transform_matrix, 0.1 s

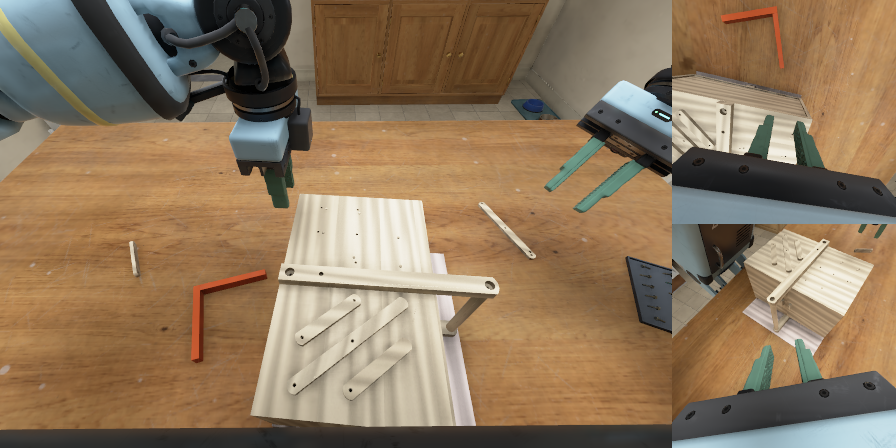R 459 -303 242, -36 60 -71, 76 63 15, 31. L 484 70 226, 1 0 -100, 100 -9 1, 29. Base. Camera 205 0 499, 62 0 -78, -1 -100 0
right matrix: -0.545 0.757 -0.360 0.459 0.485 0.635 0.602 -0.303 0.684 0.153 -0.713 0.242; gripper: 0.031
left matrix: 0.086 0.996 0.006 0.484 0.996 -0.086 -0.005 0.070 -0.004 0.006 -1.000 0.226; gripper: 0.029
base: 0.000 0.000 0.000

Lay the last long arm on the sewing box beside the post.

right matrix: -0.658 0.659 -0.364 0.470 0.440 0.729 0.524 -0.312 0.611 0.184 -0.770 0.220
